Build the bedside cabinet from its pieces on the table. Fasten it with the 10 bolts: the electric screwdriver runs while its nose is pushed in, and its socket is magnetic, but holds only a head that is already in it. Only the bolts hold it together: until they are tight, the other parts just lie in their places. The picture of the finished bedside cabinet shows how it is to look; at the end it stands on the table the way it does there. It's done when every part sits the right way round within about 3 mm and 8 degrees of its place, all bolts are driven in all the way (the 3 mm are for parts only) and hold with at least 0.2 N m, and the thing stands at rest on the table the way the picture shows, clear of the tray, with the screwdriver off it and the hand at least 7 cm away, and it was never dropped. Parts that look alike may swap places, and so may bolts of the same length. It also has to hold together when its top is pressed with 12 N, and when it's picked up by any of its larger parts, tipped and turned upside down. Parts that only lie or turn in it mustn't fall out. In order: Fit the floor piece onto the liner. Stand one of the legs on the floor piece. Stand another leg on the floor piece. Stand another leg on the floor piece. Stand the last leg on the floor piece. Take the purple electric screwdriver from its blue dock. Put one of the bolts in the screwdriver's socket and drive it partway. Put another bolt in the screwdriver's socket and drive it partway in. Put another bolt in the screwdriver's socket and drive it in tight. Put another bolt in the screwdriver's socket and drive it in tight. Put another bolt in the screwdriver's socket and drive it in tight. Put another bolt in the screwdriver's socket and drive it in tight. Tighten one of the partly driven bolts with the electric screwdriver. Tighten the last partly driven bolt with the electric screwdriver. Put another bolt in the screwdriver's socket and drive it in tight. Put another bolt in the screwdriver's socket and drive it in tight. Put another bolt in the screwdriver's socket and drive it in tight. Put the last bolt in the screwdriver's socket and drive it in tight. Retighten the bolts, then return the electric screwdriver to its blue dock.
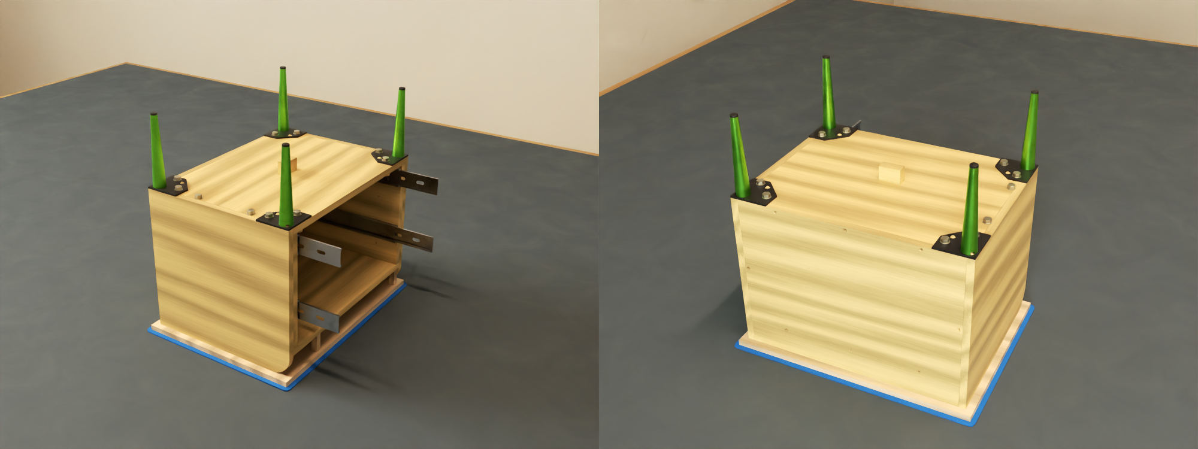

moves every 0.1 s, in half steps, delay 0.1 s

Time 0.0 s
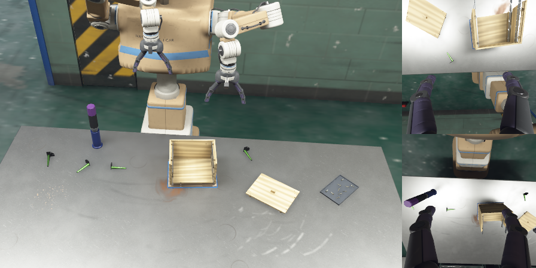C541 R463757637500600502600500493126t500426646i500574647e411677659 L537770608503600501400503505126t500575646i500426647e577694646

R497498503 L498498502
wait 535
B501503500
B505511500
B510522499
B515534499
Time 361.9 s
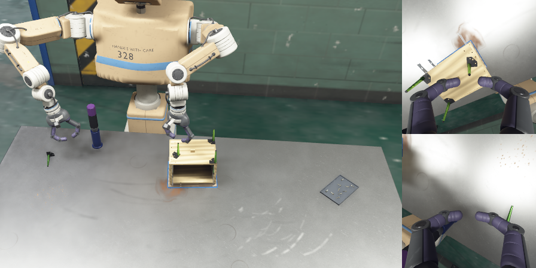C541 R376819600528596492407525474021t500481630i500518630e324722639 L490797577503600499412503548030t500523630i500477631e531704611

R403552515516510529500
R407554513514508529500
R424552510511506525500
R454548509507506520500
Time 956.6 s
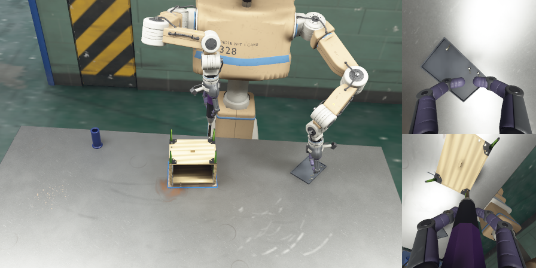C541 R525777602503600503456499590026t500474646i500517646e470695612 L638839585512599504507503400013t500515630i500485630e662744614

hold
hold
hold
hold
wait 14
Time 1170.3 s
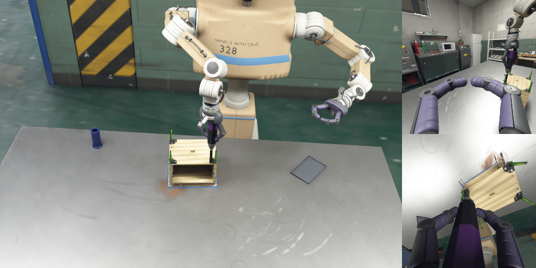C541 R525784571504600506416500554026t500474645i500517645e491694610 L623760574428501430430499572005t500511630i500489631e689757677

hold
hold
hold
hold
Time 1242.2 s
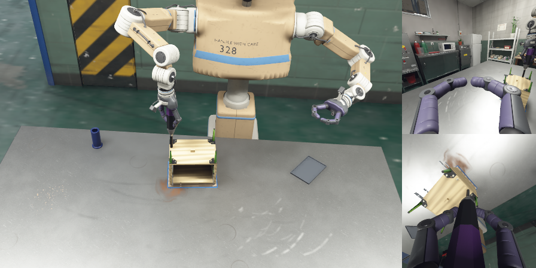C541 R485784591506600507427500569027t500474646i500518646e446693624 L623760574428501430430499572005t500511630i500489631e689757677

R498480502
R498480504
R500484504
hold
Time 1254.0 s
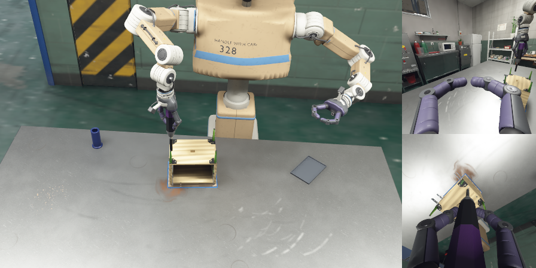C541 R486775577507600507428500569027t500474646i500518646e457689620 L623760574428501430430499572005t500511630i500489631e689757677

R498530506
R498520504
R498510504
hold
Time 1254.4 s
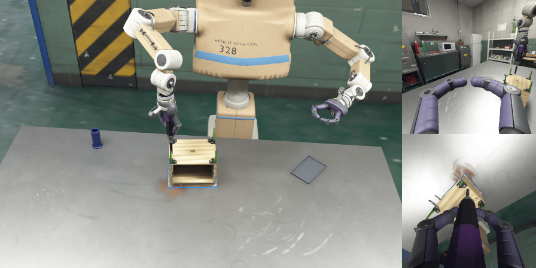C541 R486780578507600507428500569027t500474646i500518646e456692619 L623760574428501430430499572005t500511630i500489631e689757677

hold
hold
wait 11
R498498502
R498502502
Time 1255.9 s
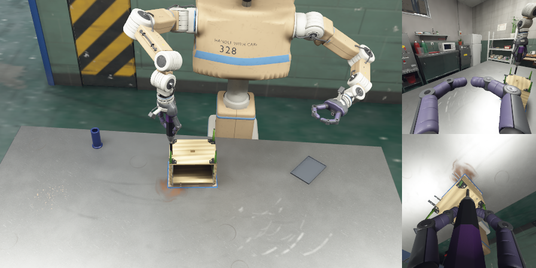C541 R486781578507600507428500569027t500474646i500518646e455693619 L623760574428501430430499572005t500511630i500489631e689757677

R498506502
R498506504
R498504504
R500502504
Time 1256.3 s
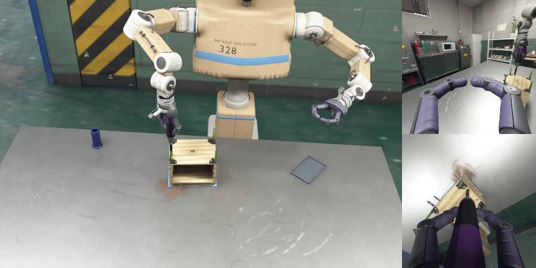C541 R485783578507600507428500569027t500474646i500518646e455694618 L623760574428501430430499572005t500511630i500489631e689757677

R500502502
R498504502
R498506502
R498508502
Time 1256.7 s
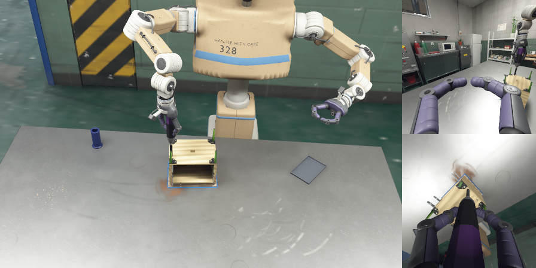C541 R486783578507600507428500569027t500474646i500518646e455694618 L623760574428501430430499572005t500511630i500489631e689757677

R498508504
Ri500463479
R496500504
R496494504
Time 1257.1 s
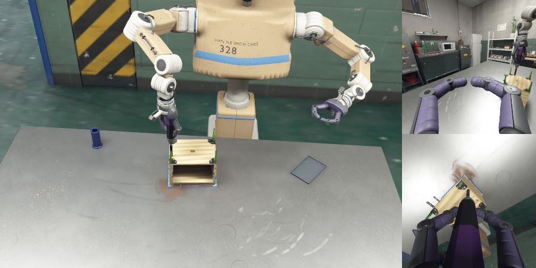C541 R486784578507600507428500569027t500474646i500518646e455695618 L623760574428501430430499572005t500511630i500489631e689757677

R496488504
R498484504i500462478
R500480504
R500478504
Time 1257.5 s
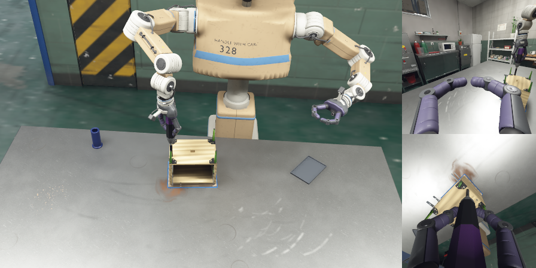C541 R485783578507600507428500569027t500474646i500518646e455694618 L623760574428501430430499572005t500511630i500489631e689757677

R498484504
R498490502
hold
hold
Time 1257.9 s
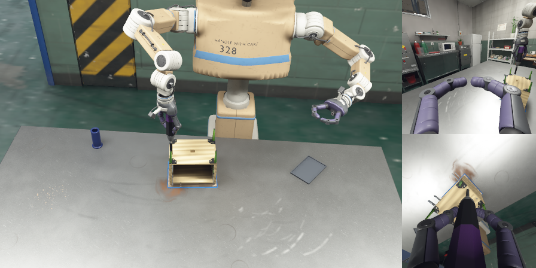C541 R485781578507600507428500569027t500474646i500518646e455693619 L623760574428501430430499572005t500511630i500489631e689757677

hold
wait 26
R500486502
R498474502502500500500
R498466502
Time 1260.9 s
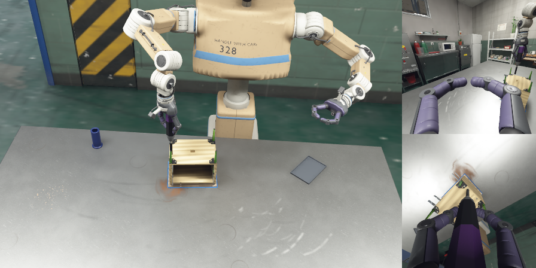C541 R486780578507600507428500569027t500474646i500518646e455693619 L623760574428501430430499572005t500511630i500489631e689757677

R498464502
R500472502
R498484502
hold
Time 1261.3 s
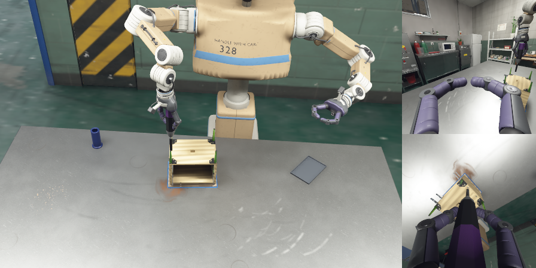C541 R485774578507599508428499569027t500474646i500518646e457689620 L623760574428501430430499572005t500511630i500489631e689757677

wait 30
Ri500462477
hold
hold
hold
hold
hold
hold
hold
hold
R500498502
R500514504
R500528504
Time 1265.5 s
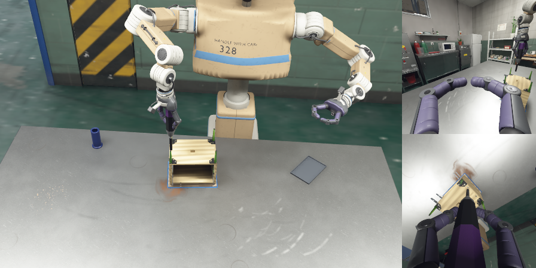C541 R485774578507599508428499569027t500474646i500518646e457689619 L623760574428501430430499572005t500511630i500489631e689757677

R498532504
R498526502
R498512504
R498502504
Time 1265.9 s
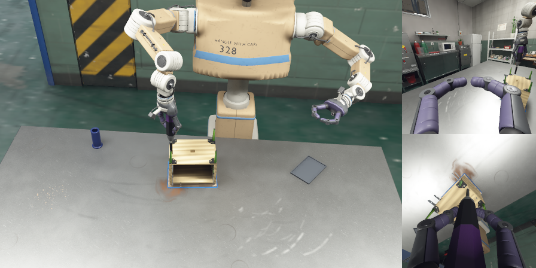C541 R486781578507599508428499569027t500474646i500518646e456693618 L623760574428501430430499572005t500511630i500489631e689757677

hold
hold
Re504510494
hold
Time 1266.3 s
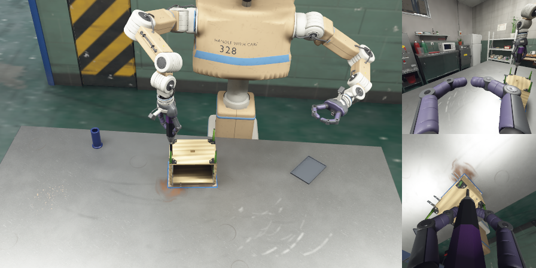C541 R486782578507599508428499569027t500474646i500518646e456694618 L623760574428501430430499572005t500511630i500489631e689757677

hold
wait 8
R500498502
R500500502
R500502502
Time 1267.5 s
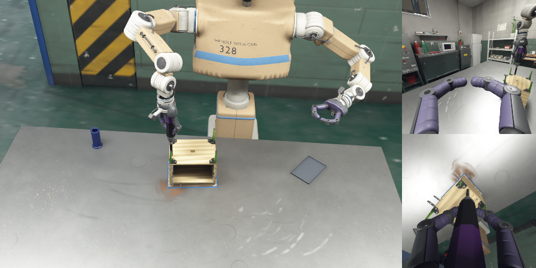C541 R486782578507599508428499569027t500474646i500518646e456694618 L623760574428501430430499572005t500511630i500489631e689757677

R498502504
R498502504
R498502502
R498506502
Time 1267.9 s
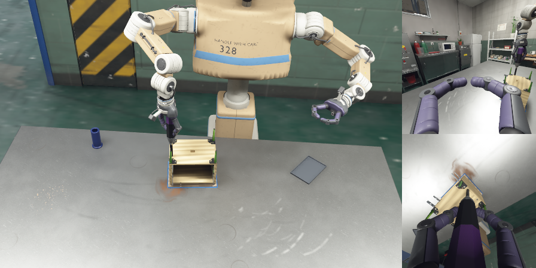C541 R486783578507599508428500569027t500474645i500518646e456695618 L623760574428501430430499572005t500511630i500489631e689757677

R498508502
R496508504i500463478
R496508504
Ri500463479
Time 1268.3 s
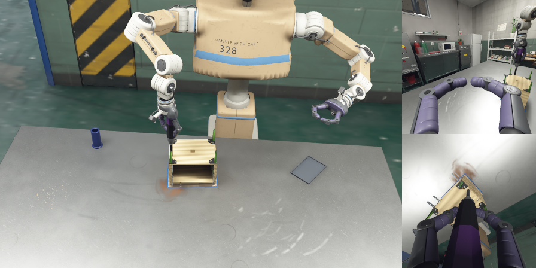C541 R486784577507599508428500569027t500474646i500517645e456696617 L623760574428501430430499572005t500511630i500489631e689757677

hold
R498498504
R498490504
R498484504
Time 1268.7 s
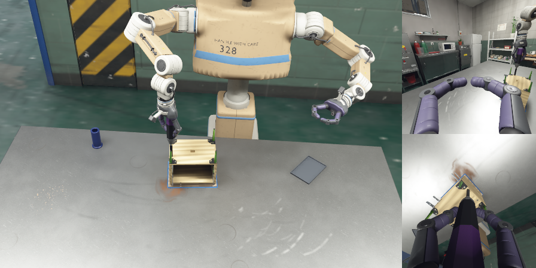C541 R486784577507599508428500569027t500474646i500517645e456696617 L623760574428501430430499572005t500511630i500489631e689757677

R498482504i500462478
R498478504
R498480504
hold
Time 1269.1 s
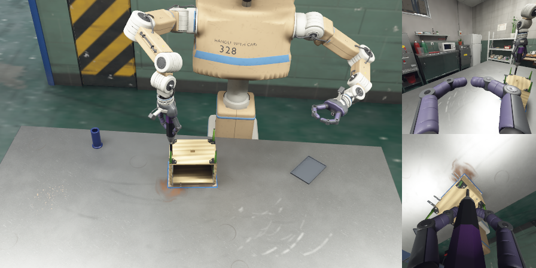C541 R486781578507599508428499569027t500474646i500518646e456694618 L623760574428501430430499572005t500511630i500489631e689757677

hold
hold
hold
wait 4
R498488502
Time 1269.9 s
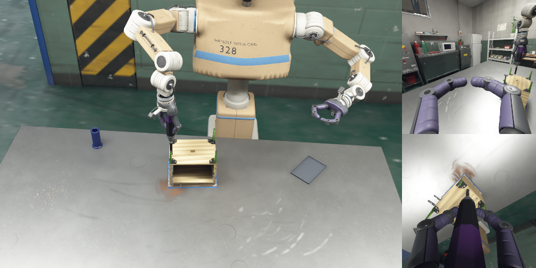C541 R486781578507599508428499569027t500474646i500518646e456694618 L623760574428501430430499572005t500511630i500489631e689757677

R498476502
R498468502e512478503
R498466502
R500472504
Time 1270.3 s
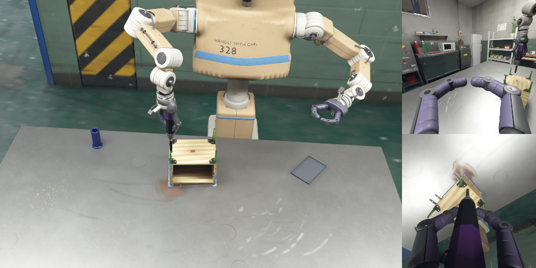C541 R485777577507599508428499569027t500474646i500518646e456691619 L623760574428501430430499572005t500511630i500489631e689757677

R500482504
hold
hold
hold
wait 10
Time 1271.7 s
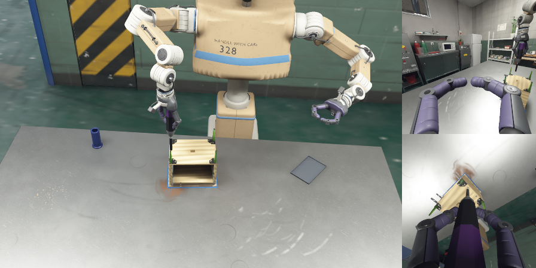C541 R486774578507599508428499569027t500474646i500518646e457689619 L623760574428501430430499572005t500511630i500489631e689757677

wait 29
R498496502
R500496494
R501494486
R503494482
R501494484
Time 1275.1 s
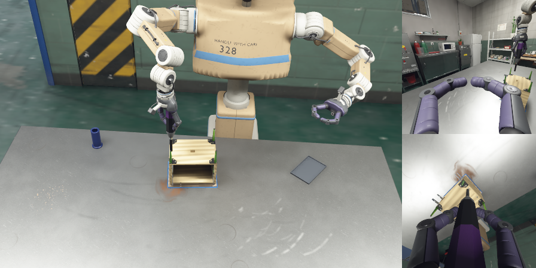C541 R486774575507599508428499569027t500474646i500518646e459690619 L623760574428501430430499572005t500511630i500489631e689757677

R500494492
hold
hold
hold
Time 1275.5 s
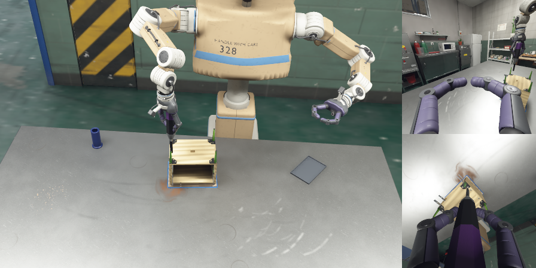C541 R486774573507599508428499569027t500474646i500518646e462690617 L623760574428501430430499572005t500511630i500489631e689757677

hold
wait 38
R500502502
R500518504
R500530504
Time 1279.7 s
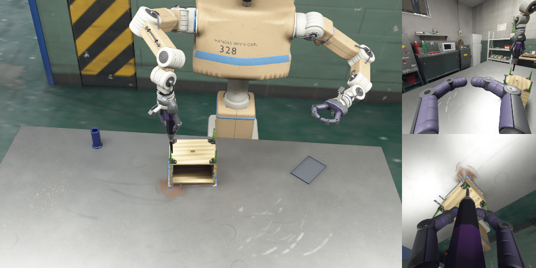C541 R486775573507599508428499569027t500474646i500518646e461690617 L623760574428501430430499572005t500511630i500489631e689757677

R498530504
R498522504i500462477
R498508504500500500500
hold
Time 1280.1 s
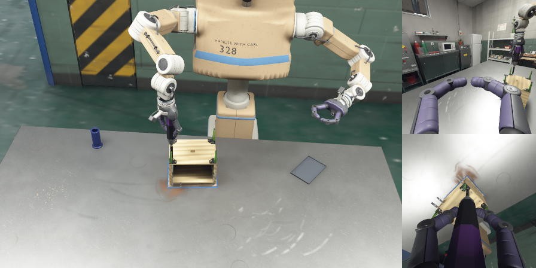C541 R486781573507599508428499569027t500474646i500518646e461694616 L623760574428501430430499572005t500511630i500489631e689757677

hold
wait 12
R498498502
R498502502
R500504502
